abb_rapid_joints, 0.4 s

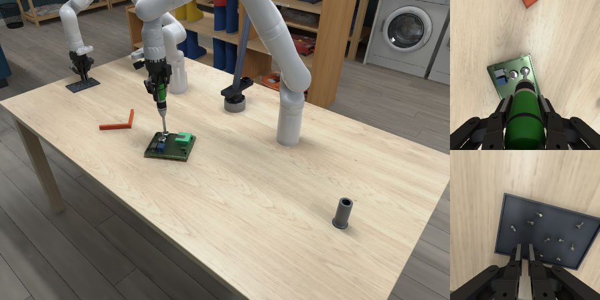R joints -85 55 -46 92 47 54 122, 317 -766 38, 0 0 -100, 99 16 0, 8. L joints 41 31 -14 83 8 66 20, 387 -48 213, 0 0 -100, -97 -26 0, 40. Camera 1102 898 831, -60 -52 -61, -66 75 0
T_ROB_R: MoveAbsJ [-85.4,55.1,-45.5,92.1,46.8,53.7,122.2], vmax, fine, tool0;
T_ROB_R: g_MoveTo 8.0;
T_ROB_L: MoveAbsJ [40.7,31.2,-13.6,83.3,7.8,66.4,19.6], vmax, fine, tool0;
T_ROB_L: g_MoveTo 39.7;

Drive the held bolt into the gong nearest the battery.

T_ROB_R: MoveAbsJ [-88.5,55.0,-48.9,96.4,50.6,53.3,135.4], vmax, fine, tool0;
T_ROB_R: g_MoveTo 9.0;
T_ROB_L: MoveAbsJ [40.6,31.3,-13.6,84.1,7.8,65.3,19.6], vmax, fine, tool0;
T_ROB_L: g_MoveTo 29.7;
